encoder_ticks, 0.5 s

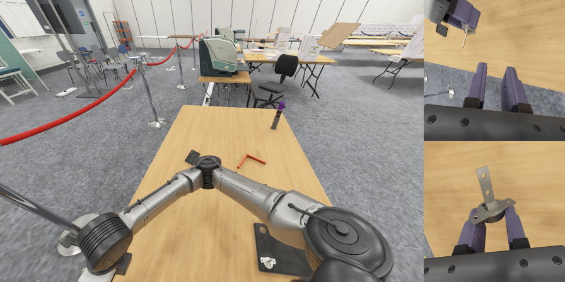R joints 66 22 -68 114 66 -89 -122, 455 17 950, 16 34 -93, 46 -86 -23, 28. L joints 53 42 -40 97 112 -92 53, 503 182 1005, -25 -74 -62, -19 67 -72, 22. Torso joints 287. Base. Head -60 41. Camera 202 -73 1444, 37 -65 -66, -87 -49 0
2798,2298,1272,3351,2799,1034,662,28,2656,2528,1597,3150,3325,1004,2656,22,287,0,0,2048,1360,2518

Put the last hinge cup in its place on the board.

2858,2144,1217,3261,2763,1045,574,1,2656,2528,1597,3151,3325,1005,2657,22,287,0,0,2048,1361,2518
